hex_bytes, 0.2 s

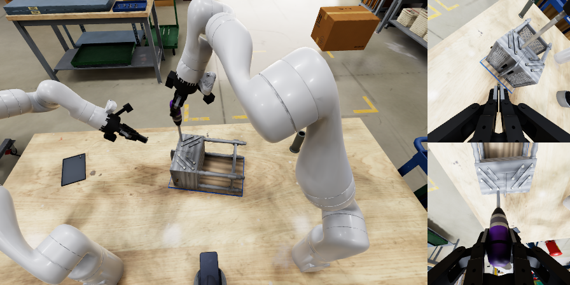R -125 481 544, -38 92 7, -19 0 -98, 33. L -284 638 545, 70 71 5, 48 -42 -77, 2. Camera 821, 0 77 63, 100 0 0

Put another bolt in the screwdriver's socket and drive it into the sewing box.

800800800800800800BE78D08BA8997B2891B7CFFF
